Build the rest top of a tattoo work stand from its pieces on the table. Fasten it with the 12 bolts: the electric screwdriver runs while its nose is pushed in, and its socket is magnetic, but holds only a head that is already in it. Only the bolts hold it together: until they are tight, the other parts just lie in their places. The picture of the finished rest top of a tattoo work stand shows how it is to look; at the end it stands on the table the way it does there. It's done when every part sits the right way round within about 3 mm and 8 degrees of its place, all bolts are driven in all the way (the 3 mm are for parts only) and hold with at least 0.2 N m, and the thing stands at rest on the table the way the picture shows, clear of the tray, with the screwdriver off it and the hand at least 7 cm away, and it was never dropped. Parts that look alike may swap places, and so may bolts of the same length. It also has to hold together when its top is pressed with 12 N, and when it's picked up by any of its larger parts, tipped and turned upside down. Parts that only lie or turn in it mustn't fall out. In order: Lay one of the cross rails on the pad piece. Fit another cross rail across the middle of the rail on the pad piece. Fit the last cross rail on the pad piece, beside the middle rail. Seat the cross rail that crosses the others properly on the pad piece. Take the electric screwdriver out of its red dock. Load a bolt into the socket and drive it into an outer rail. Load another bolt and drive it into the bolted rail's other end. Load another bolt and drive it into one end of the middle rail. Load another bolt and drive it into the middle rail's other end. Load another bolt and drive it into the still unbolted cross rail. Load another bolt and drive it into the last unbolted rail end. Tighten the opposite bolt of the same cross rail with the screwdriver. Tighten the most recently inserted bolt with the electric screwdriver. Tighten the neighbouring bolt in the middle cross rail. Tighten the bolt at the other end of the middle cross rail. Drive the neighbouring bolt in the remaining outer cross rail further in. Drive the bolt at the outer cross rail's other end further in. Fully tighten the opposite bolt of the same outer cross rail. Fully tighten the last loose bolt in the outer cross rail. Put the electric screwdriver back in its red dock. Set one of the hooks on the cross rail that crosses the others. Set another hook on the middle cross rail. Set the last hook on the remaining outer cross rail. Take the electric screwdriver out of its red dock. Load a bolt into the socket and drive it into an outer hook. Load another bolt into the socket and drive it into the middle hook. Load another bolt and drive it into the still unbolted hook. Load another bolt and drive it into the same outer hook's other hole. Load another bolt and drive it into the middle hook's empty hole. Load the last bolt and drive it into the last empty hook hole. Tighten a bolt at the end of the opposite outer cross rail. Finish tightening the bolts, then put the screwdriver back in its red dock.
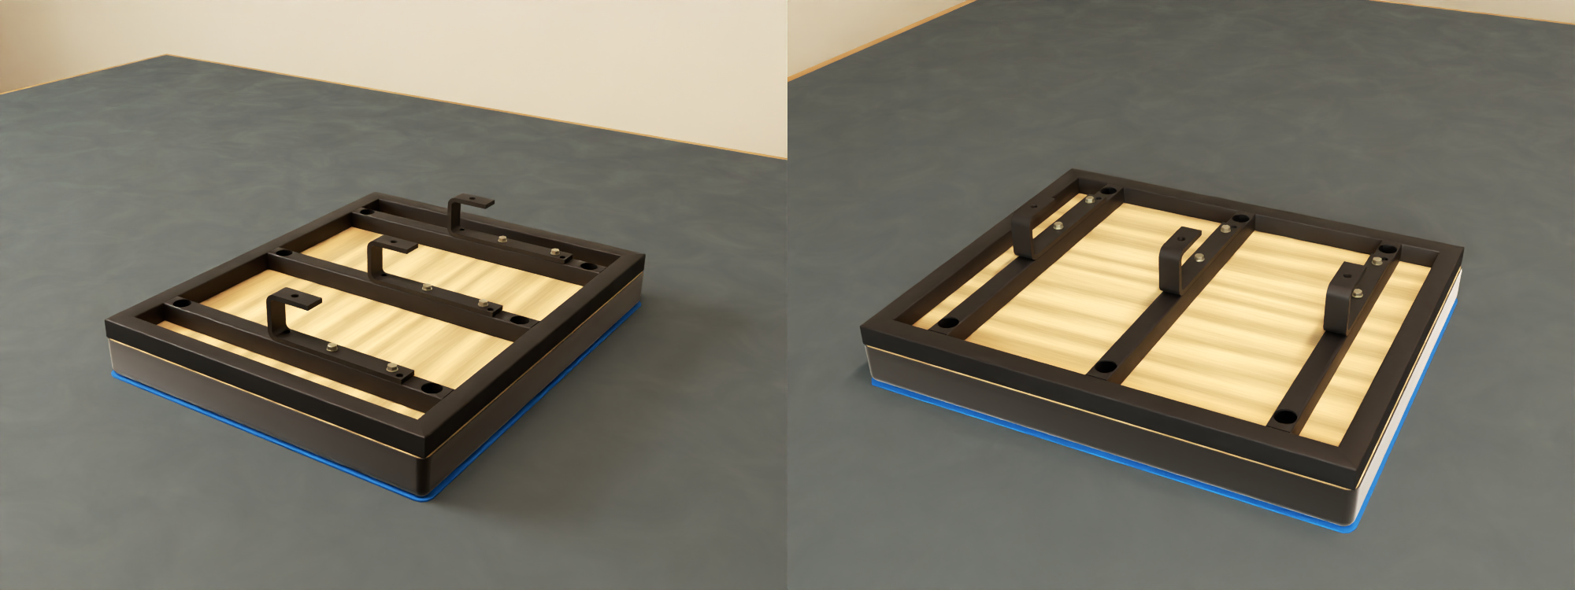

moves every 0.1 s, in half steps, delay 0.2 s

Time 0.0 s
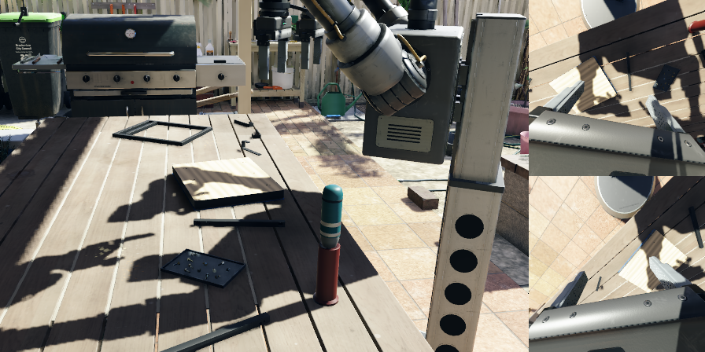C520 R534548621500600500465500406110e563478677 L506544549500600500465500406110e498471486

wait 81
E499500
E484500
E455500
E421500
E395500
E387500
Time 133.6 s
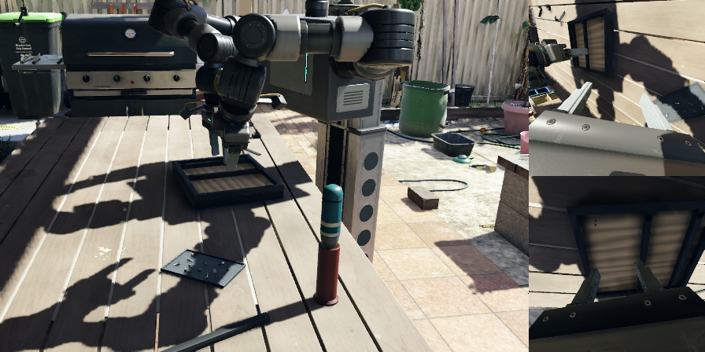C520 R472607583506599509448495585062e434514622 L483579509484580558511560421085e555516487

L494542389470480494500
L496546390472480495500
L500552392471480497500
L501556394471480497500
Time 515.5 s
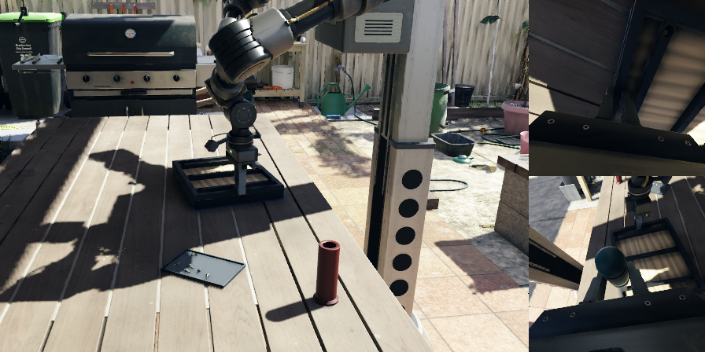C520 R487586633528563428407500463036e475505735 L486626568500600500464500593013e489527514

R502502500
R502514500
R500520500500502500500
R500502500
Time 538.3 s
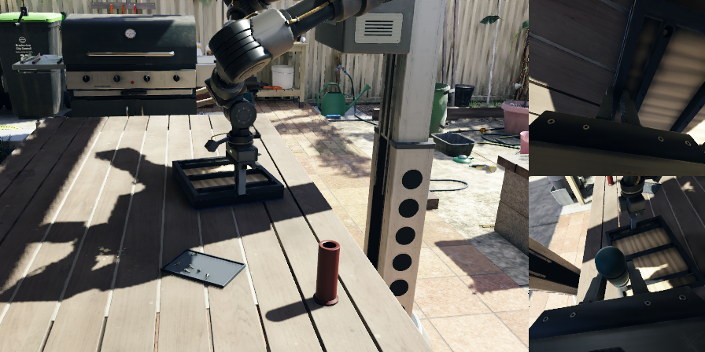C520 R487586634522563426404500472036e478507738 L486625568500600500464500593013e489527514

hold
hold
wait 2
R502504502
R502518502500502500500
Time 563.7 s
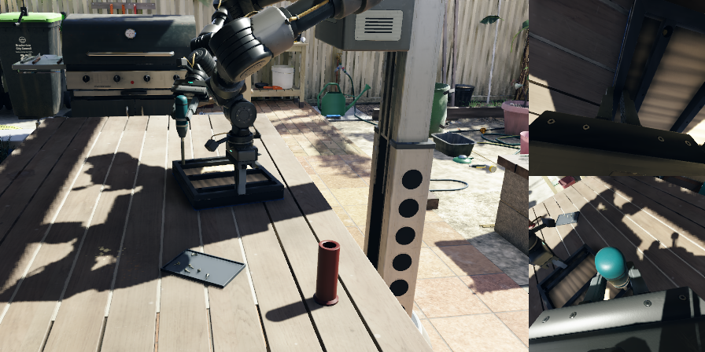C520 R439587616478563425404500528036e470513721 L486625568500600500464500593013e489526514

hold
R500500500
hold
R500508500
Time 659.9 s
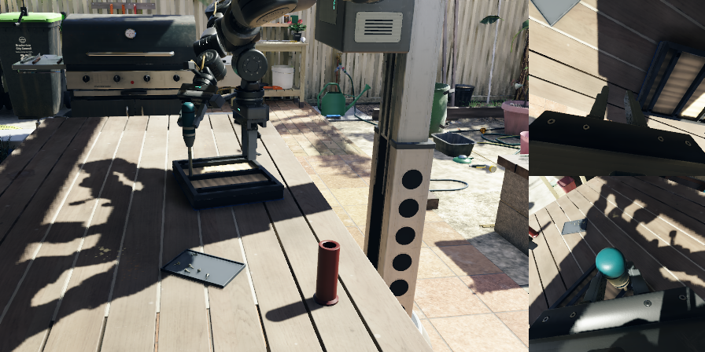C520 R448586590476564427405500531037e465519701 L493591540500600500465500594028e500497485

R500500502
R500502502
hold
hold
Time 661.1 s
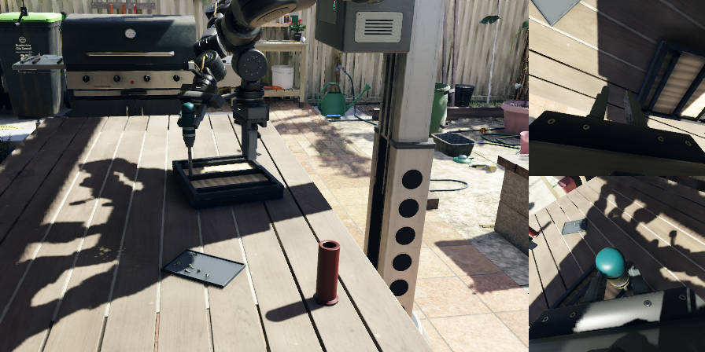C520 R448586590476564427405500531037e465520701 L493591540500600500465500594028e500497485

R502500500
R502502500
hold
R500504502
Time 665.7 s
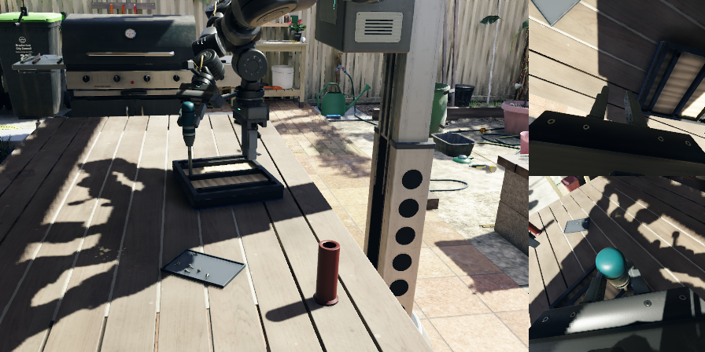C520 R448585590478564426404500528037e465519701 L493591540500600500465500594028e500497485

R500506502
R500518502500502500500
hold
R500496500500502502500
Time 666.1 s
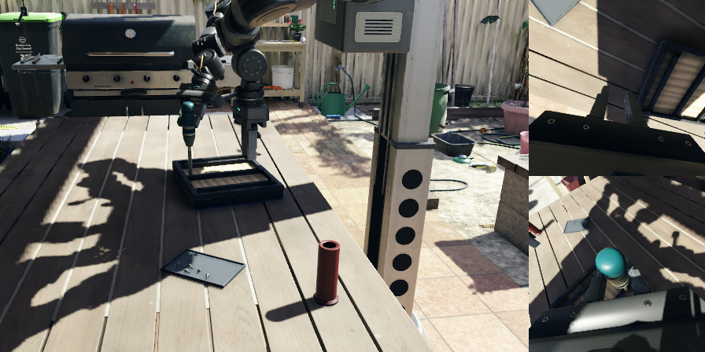C520 R448586590478564426404500528037e465520701 L493591540500600500465500594028e500497485

R500488500500502502500
hold
R500492500500502500500
hold
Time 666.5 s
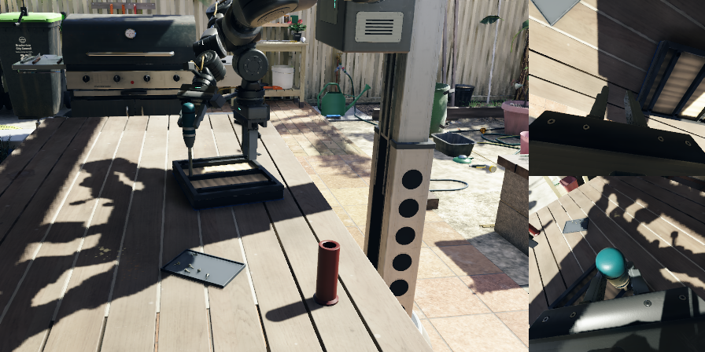C520 R448586590477564426404500530037e465520701 L493591540500600500465500594028e500497485

hold
R502498502
hold
hold
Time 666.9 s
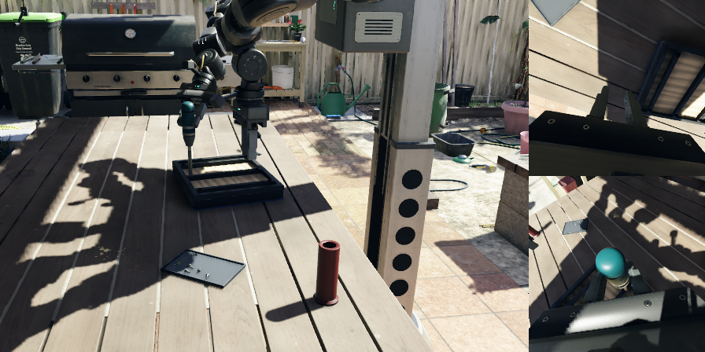C520 R448585590476564427405500530037e465520701 L493591540500600500465500594028e500497485

R500504500
R502518500
R502518500500502502500
R500500500
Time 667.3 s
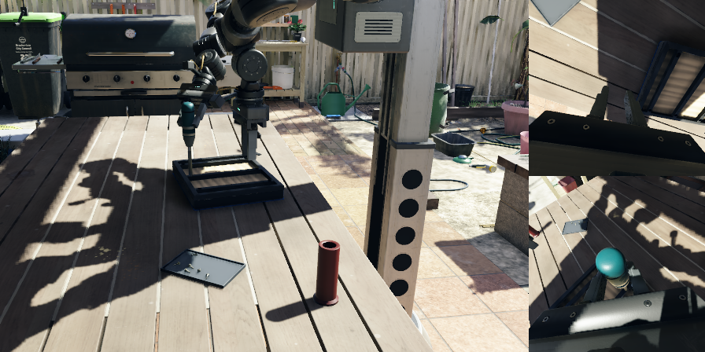C520 R448586590477564427405500530037e465520701 L493591540500600500465500594028e500497485

R498490500500502500500
R498492502500502500500
hold
hold
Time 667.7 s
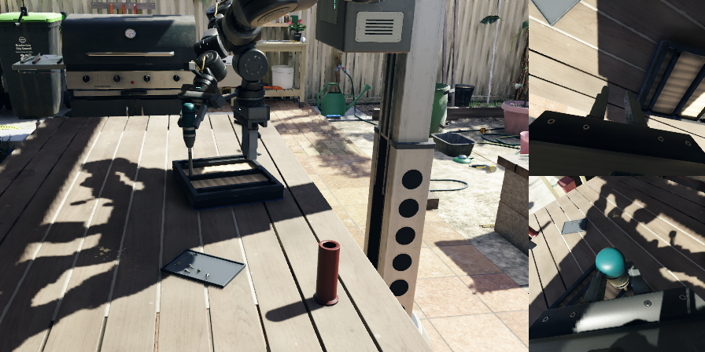C520 R448586590476564427405500531037e465520701 L493591540500600500465500594028e500497485

hold
hold
R500496500
hold
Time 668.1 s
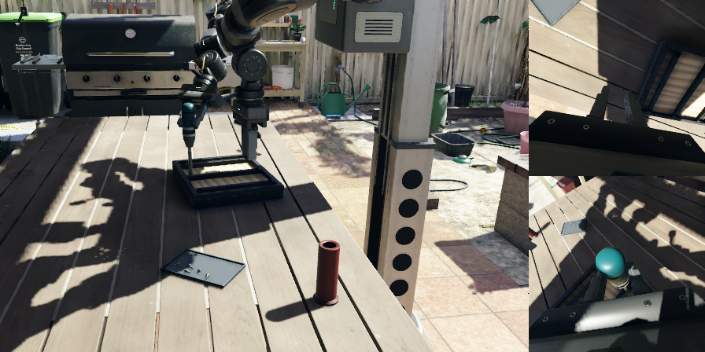C520 R448586590475564427405500532037e465521701 L493591540500600500465500594028e500497485

R500502500500502500500
R500514502
R502516502500502502500
R502502502500502502500
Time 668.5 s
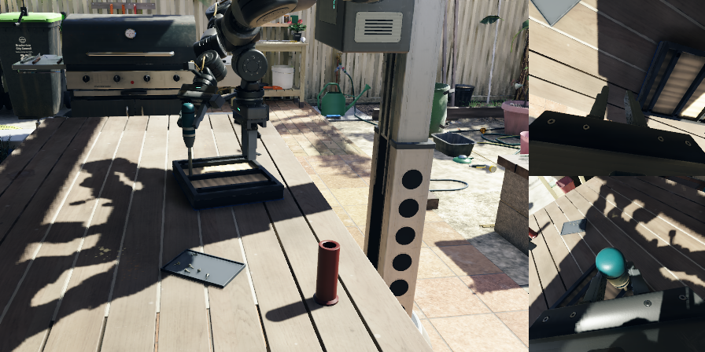C520 R448586590475564427405500533037e465521701 L493591540500600500465500594028e500497485

R500490500
R498492500500502500500
R498494500500502500500
hold
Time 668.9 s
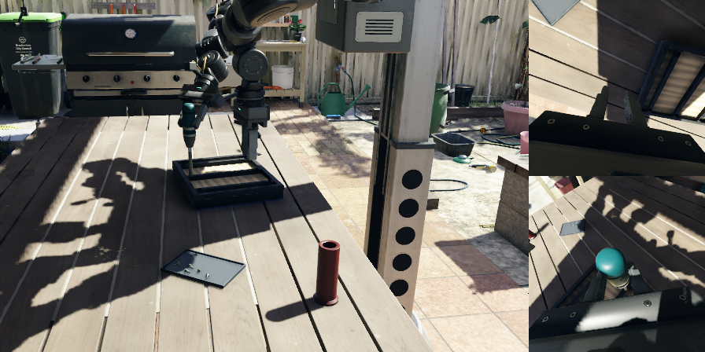C520 R448586590474564428406500534037e465521701 L493592540500600500465500594028e500497485

hold
hold
hold
hold
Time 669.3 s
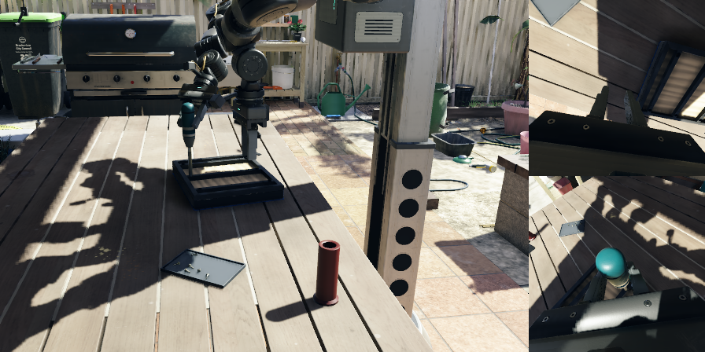C520 R448586590473564428406500534037e465521701 L493591540500600500465500594028e500497485

R502504502e498496498
R502514502
R500516500500502502500
R500500500
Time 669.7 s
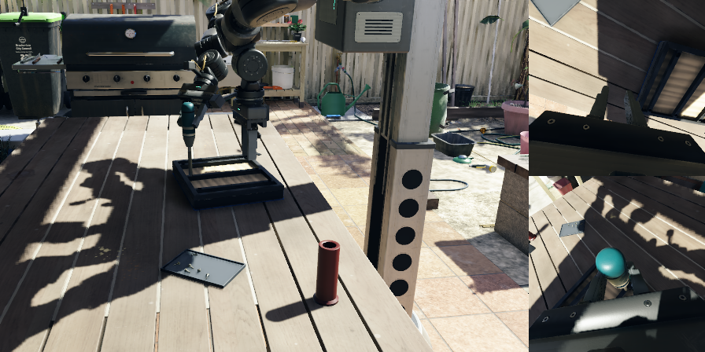C520 R448586590473564428406500534037e465520701 L493591540500600500465500594028e500497485

R500488500500502500500
R498490502500502500500
hold
hold
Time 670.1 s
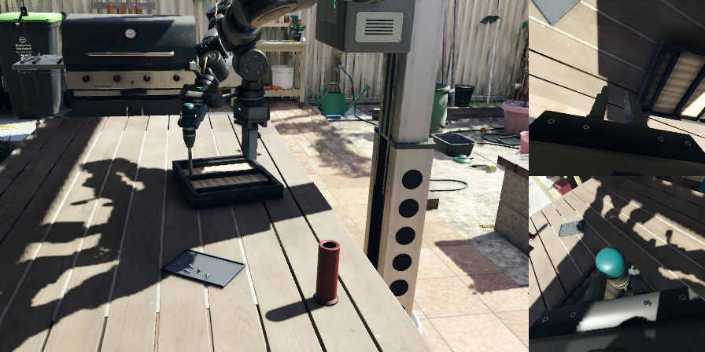C520 R448586590472564428407500536037e465520701 L493592540500600500465500594028e500497485

hold
hold
R500498500
hold
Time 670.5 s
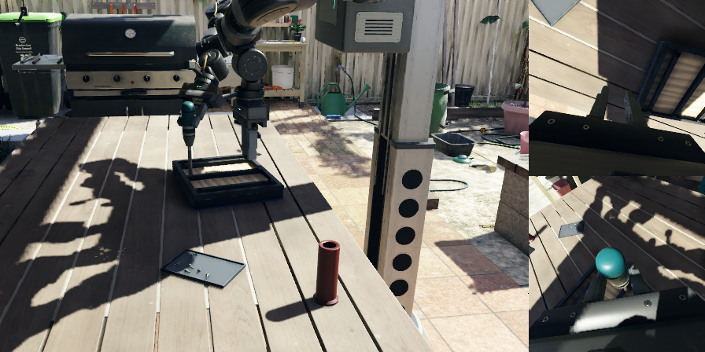C520 R448585590472564428407499536037e465520701 L493591540500600500465500594028e500497485

R500502500
R502514500500502502500
R502520502
R500502502
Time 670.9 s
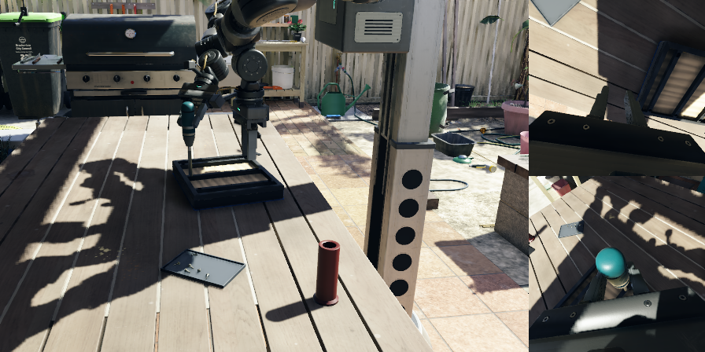C520 R448586590472564428407500536037e465521701 L493591540500600500465500594028e500497485

R498488502500502500500
R498488500
R498490500502504500500
hold
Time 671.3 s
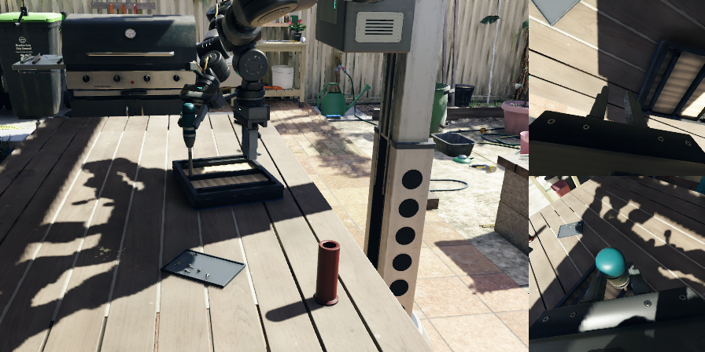C520 R448586590471564428407500537037e465521701 L493592540500600500465500594028e500497485

R502494502
hold
hold
hold
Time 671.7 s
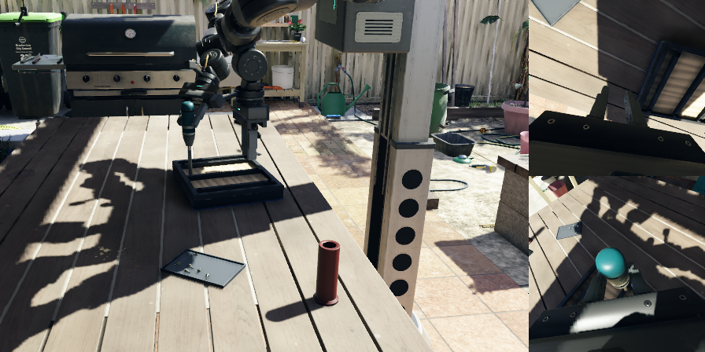C520 R448585590470564429408499539037e465520700 L493591540500600500465500594028e500497485

R500498500500494500500
R502498500500480500500
R504498500500472500500
R502498502500480500500
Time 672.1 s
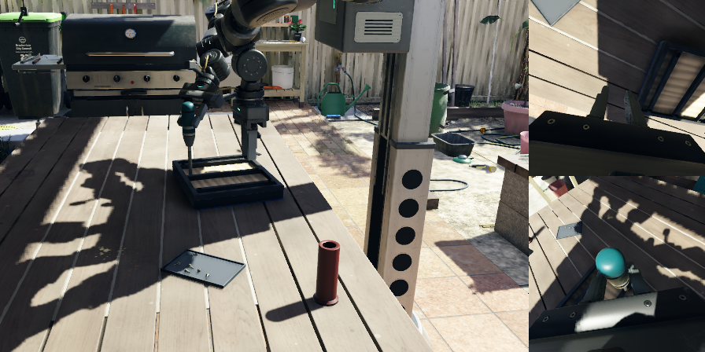C520 R448585590472564429407499536037e465520701 L493591540500600500465500594028e500497485

hold
hold
hold
hold
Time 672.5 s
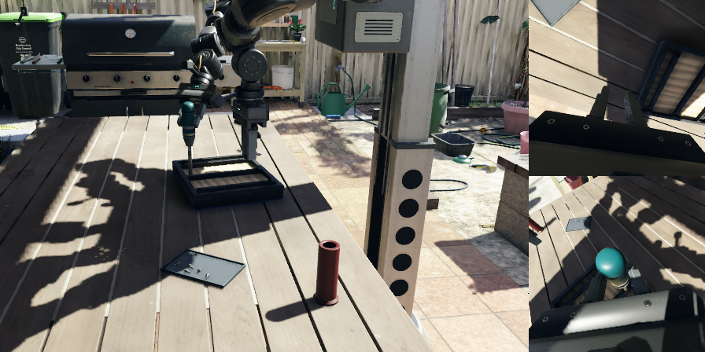C520 R448585590481564426403500525037e464518701 L493591540500600500465500594028e500497485

R502500500
R500514502
R500520502
R500506502500502502500
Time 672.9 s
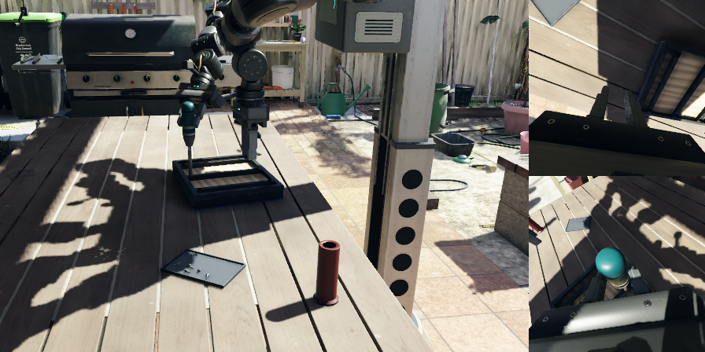C520 R448585590480564426403500525037e464518701 L493591540500600500465500594028e500497485

R500488502
R498488502500504500500
hold
hold
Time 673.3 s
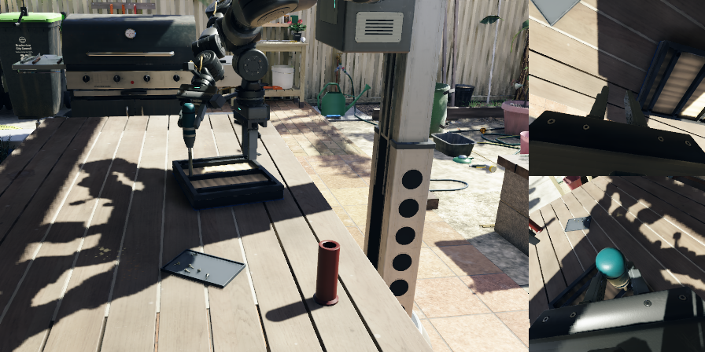C520 R448586590480564426403499526037e465519701 L493591540500600500465500594028e500497485

R502496500
hold
hold
hold
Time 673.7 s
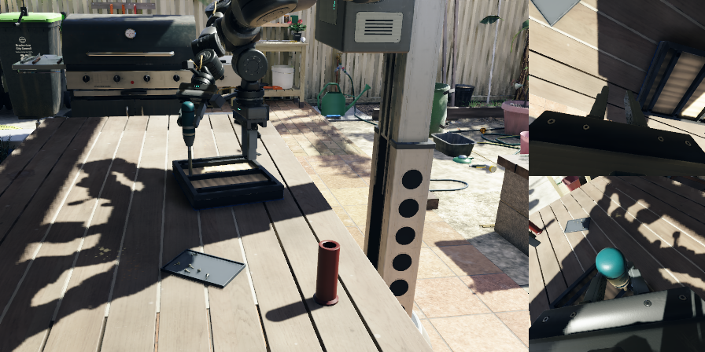C520 R448585590479564426404500527037e465519701 L493591540500600500465500594028e500497485

R502500500
R502512502
R502520502500502500500
R500506500
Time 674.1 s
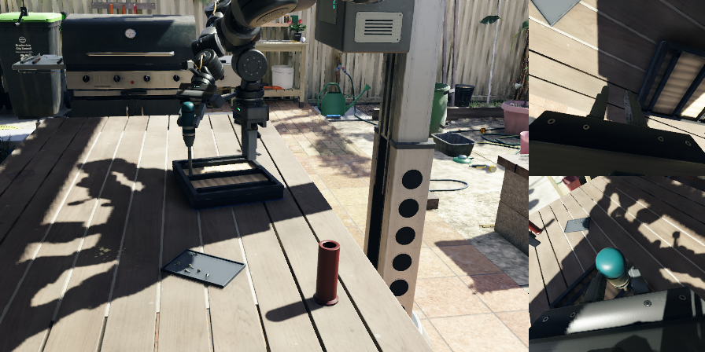C520 R448586590479564426404500527037e465519701 L493591540500600500465500594028e500497485

R500490500
R500488500500502500500
hold
hold
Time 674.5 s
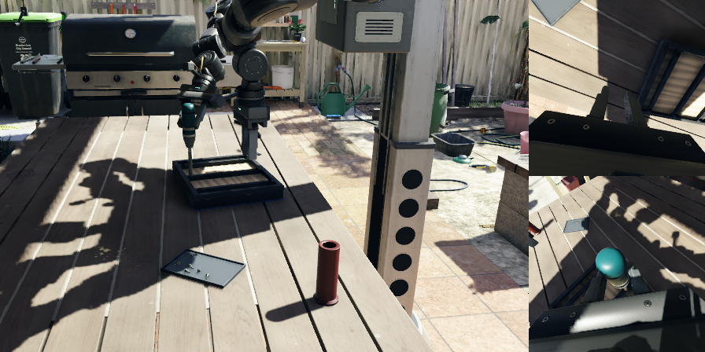C520 R448586590478564426404500528037e465520701 L493591540500600500465500594028e500497485

hold
R502496502
hold
hold
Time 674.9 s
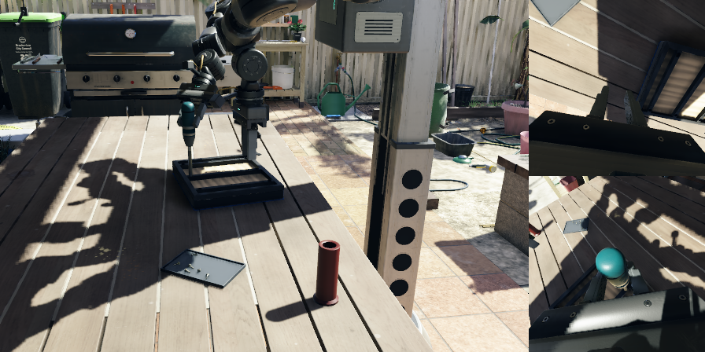C520 R448585590478564426404500529037e465519701 L493591540500600500465500594028e500497485

hold
hold
R502510500
R500522500500502500500
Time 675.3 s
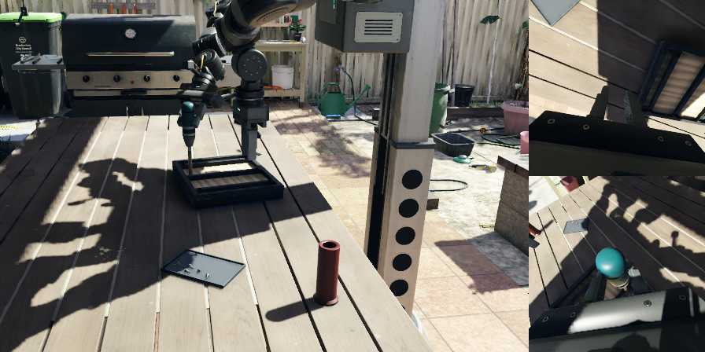C520 R448586590478564426404500529037e465519701 L493591540500600500465500594028e500497485

R500510500
R500490500500502500500
R500500500500500500500
R500506500500500500500
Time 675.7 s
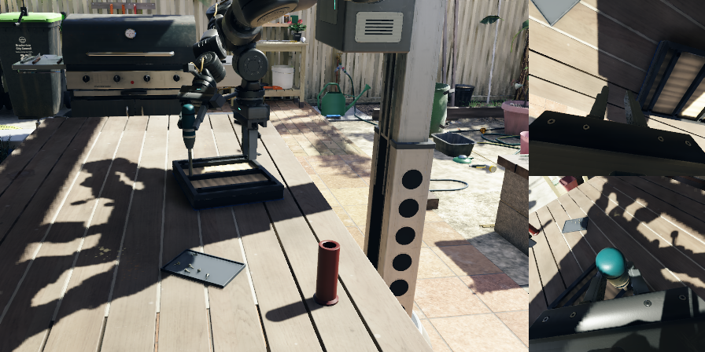C520 R448587590477564426404500529037e465521701 L493591540500600500465500594028e500497485

R500506500
hold
hold
hold
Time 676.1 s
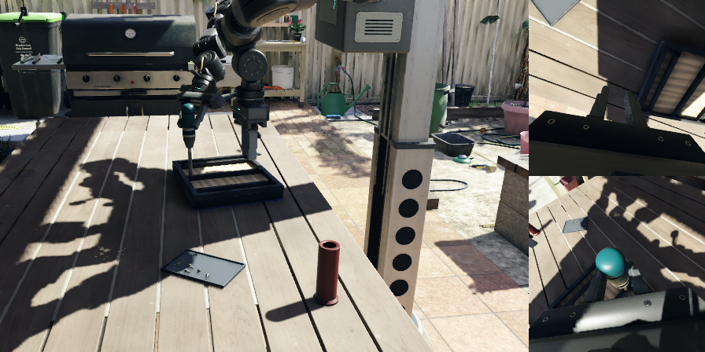C520 R448587590477564427404500529037e465520701 L493591540500600500465500594028e500497485

R500494500500496500500
R500482500500490500500
R502482500500490500500
R502484500
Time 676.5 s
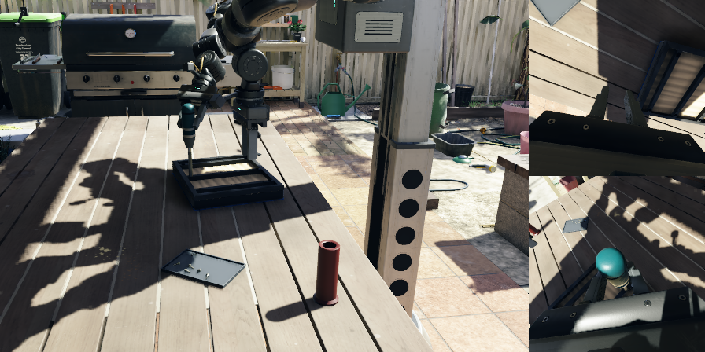C520 R448586590479564426404500528037e465519701 L493591540500600500465500594028e500497485

hold
hold
hold
hold
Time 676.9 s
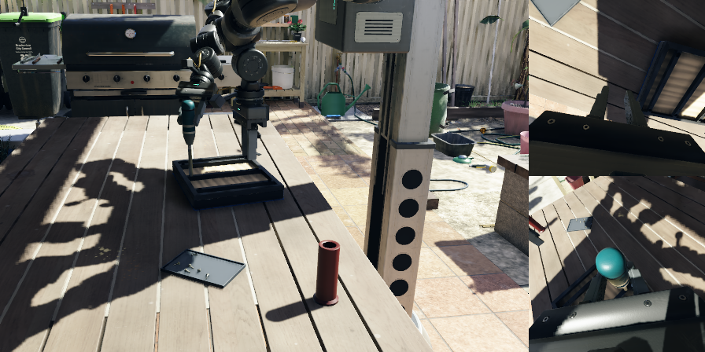C520 R448584590481564426403500524037e464518701 L493591540500600500465500594028e500497485

hold
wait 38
R500496500
R500490500
R504482502500498500500
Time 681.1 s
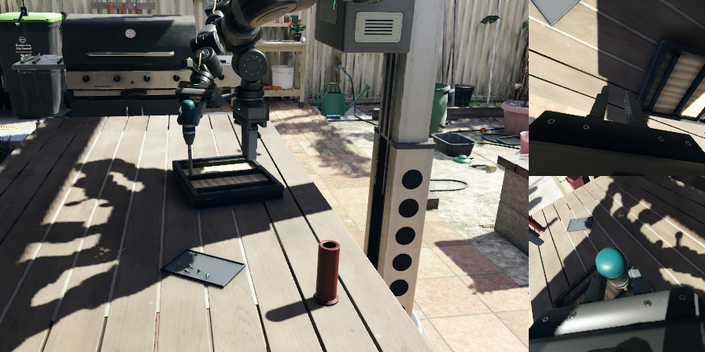C520 R448584590481564426403500524037e464518701 L493591540500600500465500594028e500497485

R512472505500496500500
R531470512500488500500
R556474522500478500500
R580484531502466500500
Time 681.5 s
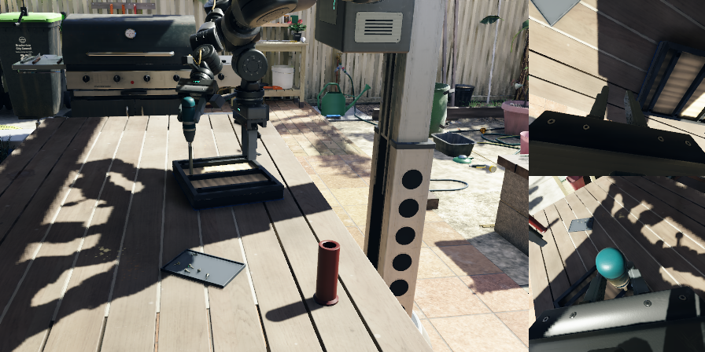C520 R450581590483564425403500523037e464515703 L493591540500600500465500594028e500497485

R599494537502460500500
R607498541500456500500e506486532
R613498540500456500500
R613498540498454500500
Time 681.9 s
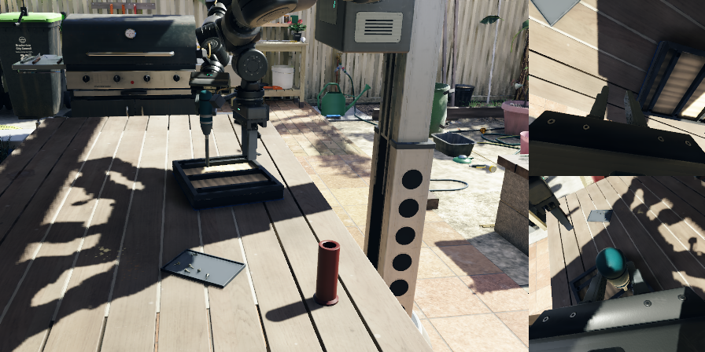C520 R466578597500565424400500500037e465512710 L493591540500600500465500594028e500497485

R611498541496456498500
R601504539496460498500
R582508532496466498500
R558512524496476498500
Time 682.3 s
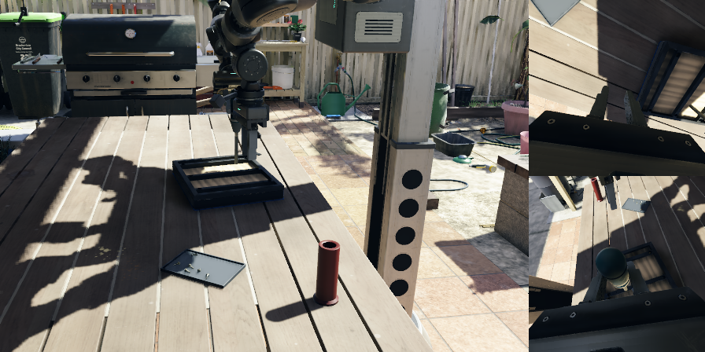C520 R487578605522564426404500471037e466512715 L493591540500600500465500594028e500497485

R529514512498486498500e502506502
R510510505
R502504500
hold
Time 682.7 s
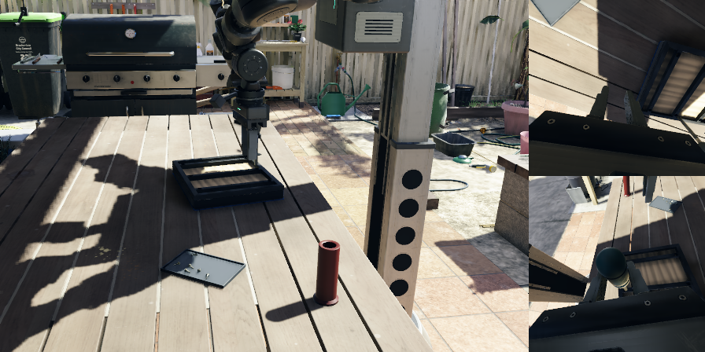C520 R497581609533562429410500457037e467513715 L493591540500600500465500594028e500497485

hold
hold
hold
hold
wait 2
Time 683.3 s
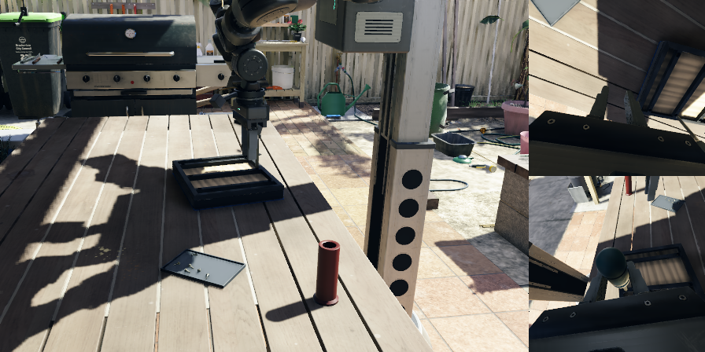C520 R497581609533563429410500457037e467513715 L493591540500600500465500594028e500497485

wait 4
R500502502
R500506504
R500508504
R502508502
R502506500
R502506500
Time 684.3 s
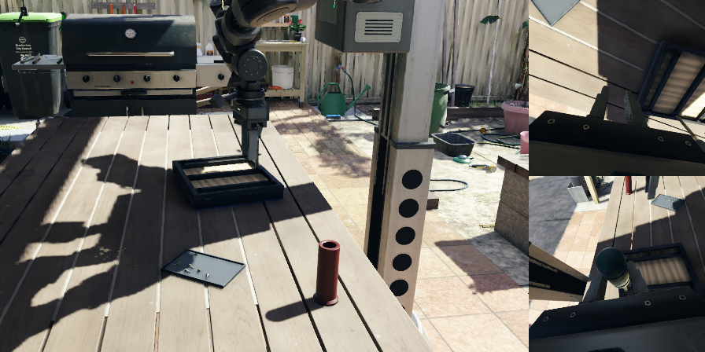C520 R497582609533563429410500457037e467514715 L493591540500600500465500594028e500497485

R500504500
hold
hold
hold
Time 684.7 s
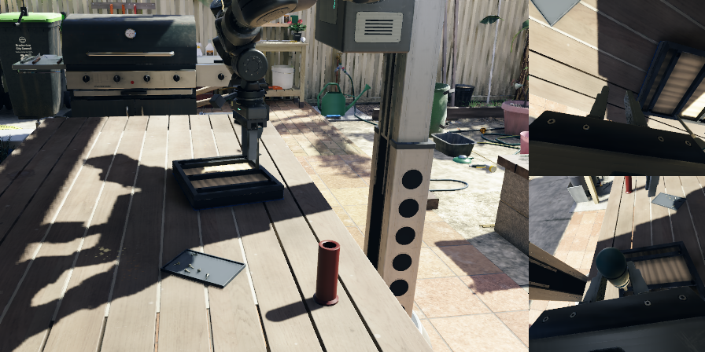C520 R497584609533562429410500457037e468515715 L493591540500600500465500594028e500497485

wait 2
R500504500
R500512500
R500514500
R500508500
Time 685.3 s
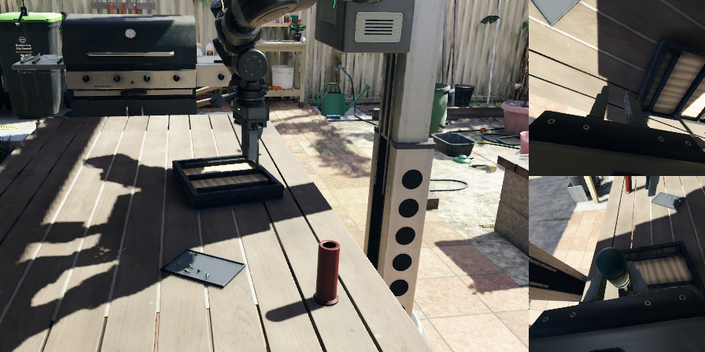C520 R497585609533563429410500457037e468516715 L493591540500600500465500594028e500497485

hold
hold
hold
hold
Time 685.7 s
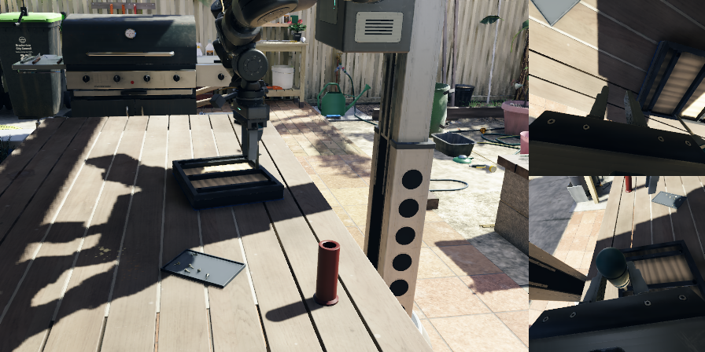C520 R497586609533562429410500457037e468517715 L493591540500600500465500594028e500497485

hold
hold
hold
hold
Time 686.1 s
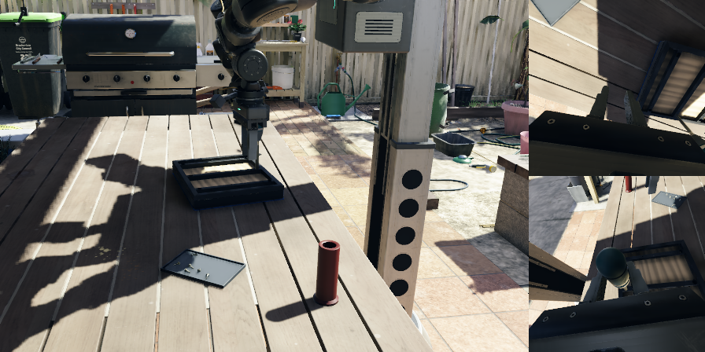C520 R497586609533562429410500457037e468517715 L493591540500600500465500594028e500497485

R502500502500494500500
R502496502500488500500
R502496500500488500500
hold
